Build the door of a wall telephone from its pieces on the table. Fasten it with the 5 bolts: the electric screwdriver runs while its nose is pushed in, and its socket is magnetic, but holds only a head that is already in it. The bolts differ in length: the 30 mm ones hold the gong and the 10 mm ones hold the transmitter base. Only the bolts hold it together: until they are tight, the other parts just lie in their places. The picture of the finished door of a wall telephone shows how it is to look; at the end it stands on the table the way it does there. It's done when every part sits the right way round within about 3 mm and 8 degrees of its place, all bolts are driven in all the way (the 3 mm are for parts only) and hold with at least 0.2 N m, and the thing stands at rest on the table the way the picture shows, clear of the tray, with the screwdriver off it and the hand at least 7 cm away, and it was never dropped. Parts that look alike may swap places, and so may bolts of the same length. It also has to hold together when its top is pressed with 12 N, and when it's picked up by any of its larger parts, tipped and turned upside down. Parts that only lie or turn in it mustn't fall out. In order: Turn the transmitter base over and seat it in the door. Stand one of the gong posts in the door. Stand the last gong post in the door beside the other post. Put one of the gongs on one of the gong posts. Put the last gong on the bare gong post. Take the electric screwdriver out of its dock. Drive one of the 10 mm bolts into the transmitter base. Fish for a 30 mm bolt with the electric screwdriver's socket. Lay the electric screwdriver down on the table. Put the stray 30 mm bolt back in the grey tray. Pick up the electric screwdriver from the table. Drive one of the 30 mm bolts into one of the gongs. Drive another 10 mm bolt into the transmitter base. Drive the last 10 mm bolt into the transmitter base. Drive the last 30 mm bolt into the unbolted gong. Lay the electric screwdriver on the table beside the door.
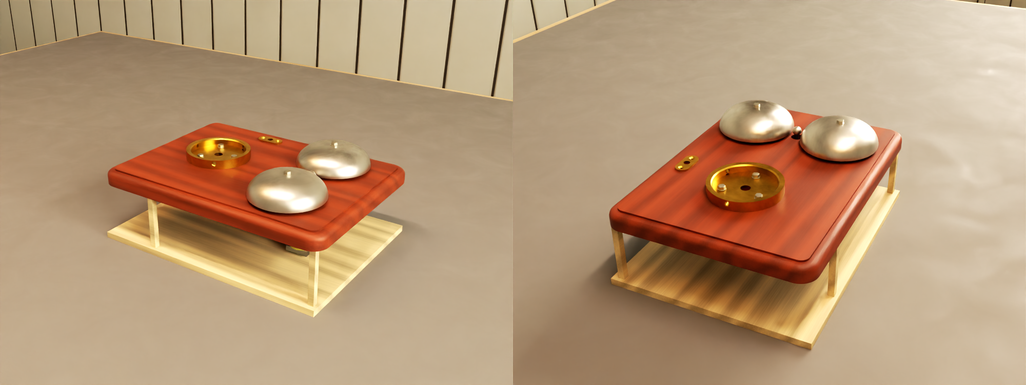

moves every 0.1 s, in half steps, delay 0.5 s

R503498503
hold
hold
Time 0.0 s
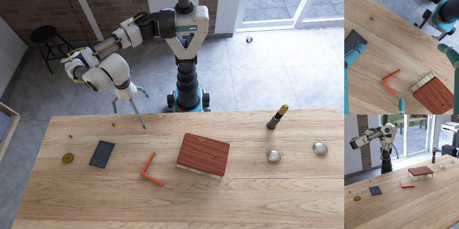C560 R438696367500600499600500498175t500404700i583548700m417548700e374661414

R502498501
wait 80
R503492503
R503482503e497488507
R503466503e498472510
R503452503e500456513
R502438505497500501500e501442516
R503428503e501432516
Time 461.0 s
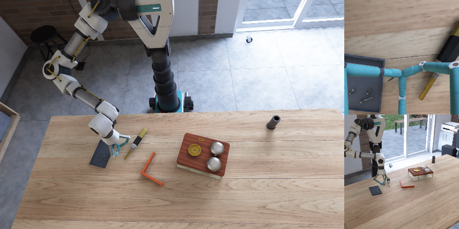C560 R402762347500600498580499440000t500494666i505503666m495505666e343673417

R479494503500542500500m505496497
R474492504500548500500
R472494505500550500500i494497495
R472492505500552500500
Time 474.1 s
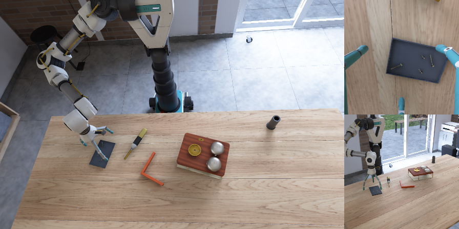C560 R377754351498600501445500416173t500410700i582547700m418547700e333670430

R531490505500474500500t500511500i490494500m510494500
R546486506500462500500t500511500i490494500m510494500
R558482507500448500500t500511500i490494500m510494500
R571478508500436500500t500511500i490494500m510494500
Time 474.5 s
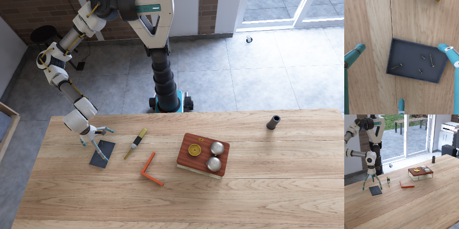C560 R377754351498600501445500416175t500405700i582548700m418547700e333670430

R579476510500428500500t500511500i490494500m510494500
R584474510500426500500t500511500i490494500m510494500e519498467
R585474510500424500500t500511500i490494500m510494500
R587476511500424500500t500511500i489494500m510494500
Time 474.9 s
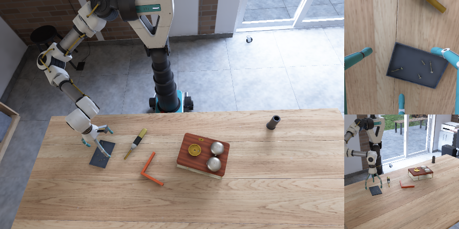C560 R380753351498600501456500410144t500422700i568539700m432539700e334670428

R586476513500424500500t500511500i490495500m510494500
R585476512500424500500t500503500i495498500m505498500
R585474512500424500500t500504500i494497500m506497500
R584474510501424498500t500505499i494496499m506497499
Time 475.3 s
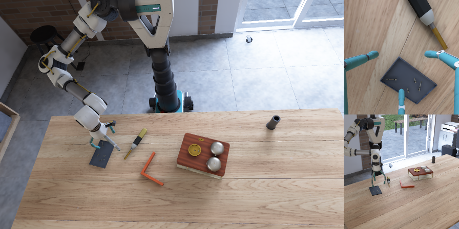C560 R392749352498600500492500400114t500437700i555531699m445532700e337671424

R584476510501426498500
R577478509500430500500t500500499i502501500m498501500
R567480508500440500500t500498501
R555484510500452500500t500498501
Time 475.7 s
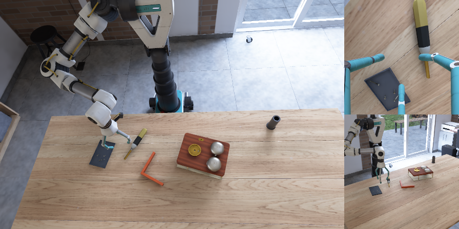C560 R406746353498600499535500406088t500449700i543525699m457525700e342671417

R539486507500464500500
R526490505500476500500e508490486
R514494502
hold
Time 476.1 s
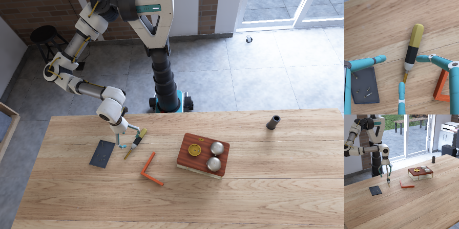C560 R419742354499600499570500429077t500454699i538522699m461523699e348671410

hold
hold
hold
hold
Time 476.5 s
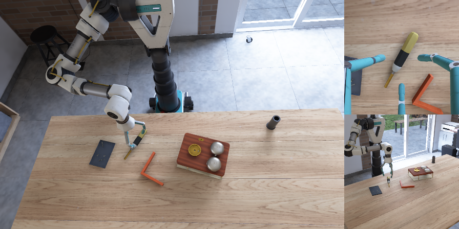C560 R426740354499600498584500446084t500451700i541524699m458524699e352671406

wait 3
R503500503t500503499i497498500m503498500
R503508503t500505499i496497500m504497500
R501518503t500505500i496498500m504497500
R501534503t500505500i496498500m504498500
R499548502t500501500i499500500m501500500
R501552503t500504499i494496499m506497499
R501550503t500504499i494497499m506496499
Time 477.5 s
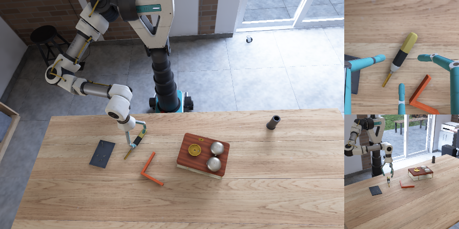C560 R427740354500600498586500449083t500452700i541524699m459524699e352670406

R501540503t500504500i495497500
R501536503t500504500i496498500m504498500
R501532503t500499501i503502501m497502501
R500528500
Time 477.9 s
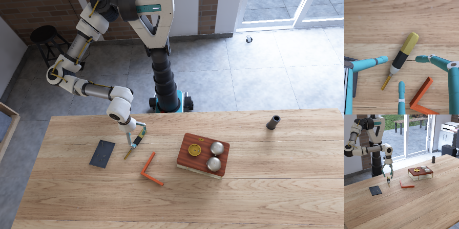C560 R427745354500600499586500449071t500458699i536521699m463521699e352672407

R500522500
R501516503
hold
hold
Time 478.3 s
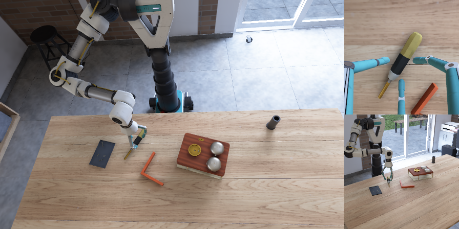C560 R427753355500600499586500449059t500463699i530518699m469517699e353675408

hold
R502498501
hold
hold
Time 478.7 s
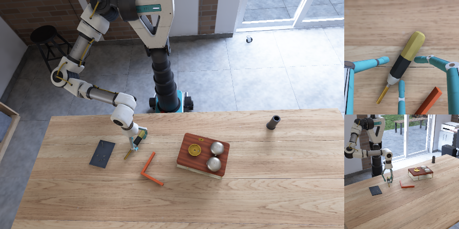C560 R427757354500600499586500449066t500461699i534520699m466520699e354677409

Rt500505500i495497500m505497500
Rt500511500i490494500m510494500
Rt500512500i490494500m510494500
Rt500512500i490494500m510494500
Rt500512500i490494500m499500500
Rt500500499i498499499m502499499
Rt500503498i495495497m508495497
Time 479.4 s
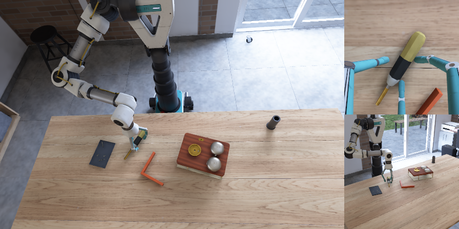C560 R427758355500600499586500449064t500462699i533519699m467519699e354677409

Ri495495497m510493497
Rt500505499i493495498m507495498
Rm504496499
Ri495496499
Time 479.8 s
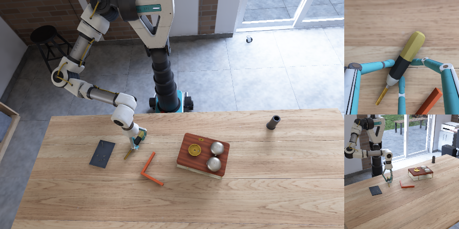C560 R427758355500600498586500449040t500476700i523514700m476515700e354677409

Rt500505499
Ri496495499
hold
Rm504495499
hold
